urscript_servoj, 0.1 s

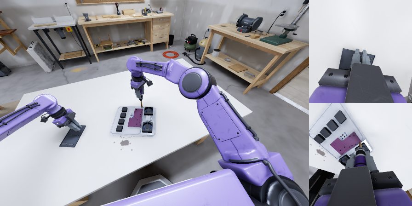R joints 113 -5 40 48 -10 -89 9, 627 -36 178, 0 0 -100, 77 -64 0, 32. L joints 98 57 63 73 -33 -97 -59, 527 378 75, -21 -23 -95, -97 17 17, 9. Torso joints 704. Base. Camera 127 -17 657, 64 -15 -75, -22 -97 0
servoj([1.9800, -0.0837, 0.7054, 0.8308, -0.1789, -1.5505, 0.1588]) # right
rq_move(168) # right
servoj([1.7136, 0.9874, 1.0932, 1.2723, -0.5817, -1.6989, -1.0324]) # left
rq_move(230) # left
set_torso([0.704])
set_base([0.000, 0.000, 0.0000])

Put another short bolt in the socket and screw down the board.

servoj([1.9743, -0.0850, 0.7035, 0.8300, -0.1815, -1.5458, 0.1577]) # right
rq_move(255) # right
servoj([1.6358, 1.0351, 1.1685, 1.2575, -0.6770, -1.5718, -1.2614]) # left
rq_move(229) # left
set_torso([0.706])
